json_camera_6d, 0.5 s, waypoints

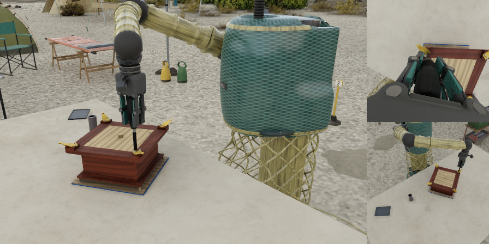R -159 -11 1076, 1 93 36, -87 -17 47, 29. Base. Camera 661, -1 -93 -37
{"arm": {"position": [-0.159, -0.011, 1.076], "rotation": [-0.501, 0.319, -0.805, -0.866, -0.174, 0.470], "gripper": 0.029}, "base": [0.000, 0.000, 0.000]}

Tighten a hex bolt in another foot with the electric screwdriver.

{"arm": {"position": [-0.160, -0.007, 1.076], "rotation": [-0.501, 0.321, -0.804, -0.866, -0.173, 0.470], "gripper": 0.000}, "base": [0.000, 0.000, 0.000]}
